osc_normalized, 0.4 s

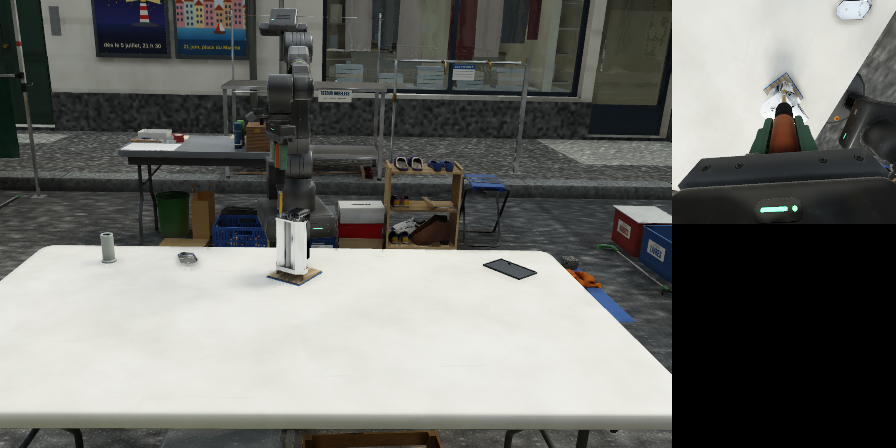R 501 -136 1123, 0 1 -100, -97 -24 0, 29. Base. Camera 2268 -432 1518, -92 25 -31, 25 97 2

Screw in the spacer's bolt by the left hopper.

[0.003, -0.002, 0.017, 0.000, 0.000, 0.000, 0.99, 0.000, 0.000, 0.000]
